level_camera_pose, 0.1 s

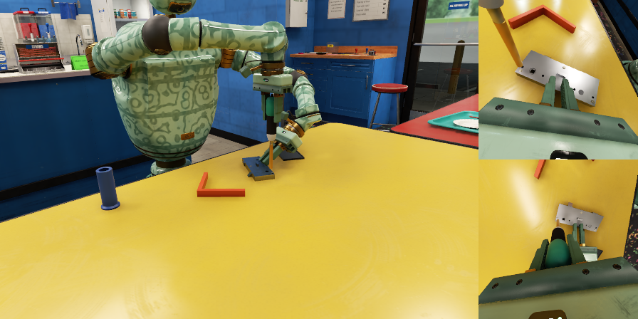R 87 220 939, 0 100 0, -65 0 76, 34. L 74 380 1013, -71 61 -34, -43 0 90, 12. Base. Camera 411, -1 35 94, 100 3 0
R522555485500600500435500576034 L518595503429561466457500590012 B500500500

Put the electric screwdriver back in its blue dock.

R522553485500600500435500576025 L519596503429562466457500590012
